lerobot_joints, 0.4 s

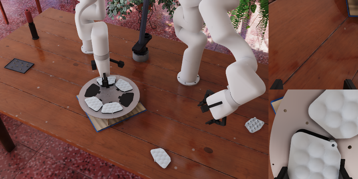R joints 17 2 27 141 -1 37 97, 352 -45 87, 0 0 -100, 79 61 0, 64. L joints 30 17 -75 128 39 79 -105, 389 499 133, 1 -54 -84, -62 -66 42, 77. Camera 1195 552 1015, -64 -32 -70, -44 90 0
{"right_j1.pos": 17.5, "right_j2.pos": 2.2, "right_j3.pos": 26.6, "right_j4.pos": 140.6, "right_j5.pos": -1.1, "right_j6.pos": 37.5, "right_j7.pos": 97.3, "right_grip.pos": 72, "left_j1.pos": 30.2, "left_j2.pos": 17.4, "left_j3.pos": -75.1, "left_j4.pos": 127.6, "left_j5.pos": 38.9, "left_j6.pos": 79.1, "left_j7.pos": -104.7, "left_grip.pos": 87}

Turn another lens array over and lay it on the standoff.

{"right_j1.pos": 17.5, "right_j2.pos": 2.3, "right_j3.pos": 26.6, "right_j4.pos": 140.5, "right_j5.pos": -1.1, "right_j6.pos": 37.5, "right_j7.pos": 97.3, "right_grip.pos": 67, "left_j1.pos": 27.3, "left_j2.pos": 22.6, "left_j3.pos": -79.3, "left_j4.pos": 130.7, "left_j5.pos": 36.6, "left_j6.pos": 67.4, "left_j7.pos": -109.2, "left_grip.pos": 87}
